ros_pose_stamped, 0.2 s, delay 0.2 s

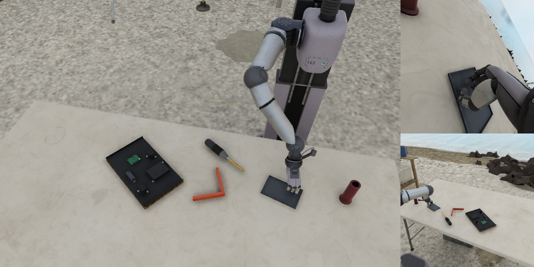R 546 -28 15, -9 -1 -100, 98 18 -9, 2, tips 14 28 91, 15 50 92, 5 37 62, -8 34 56. Base. Camera 1267 -247 1125, -64 -14 -76, -20 98 -1
pose: {position: {x: 0.5456, y: -0.0284, z: 0.0147}, orientation: {x: -0.640, y: -0.767, z: 0.034, w: 0.030}}
gripper: {position: 0.0024}
thumb: {thumb_x: 0.0145, thumb_y: 0.0284, thumb_z: 0.0905}
index: {index_x: 0.0150, index_y: 0.0504, index_z: 0.0917}
middle: {middle_x: 0.0050, middle_y: 0.0365, middle_z: 0.0622}
ring: {ring_x: -0.0084, ring_y: 0.0337, ring_z: 0.0557}
base: {forward: 0.0000, left: 0.0000, turn_left: 0.000}

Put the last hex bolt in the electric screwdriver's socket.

pose: {position: {x: 0.5458, y: -0.0279, z: 0.0066}, orientation: {x: -0.638, y: -0.768, z: 0.043, w: 0.034}}
thumb: {thumb_x: 0.0142, thumb_y: 0.0289, thumb_z: 0.0898}
index: {index_x: 0.0149, index_y: 0.0499, index_z: 0.0918}
middle: {middle_x: 0.0049, middle_y: 0.0366, middle_z: 0.0620}
ring: {ring_x: -0.0084, ring_y: 0.0337, ring_z: 0.0558}
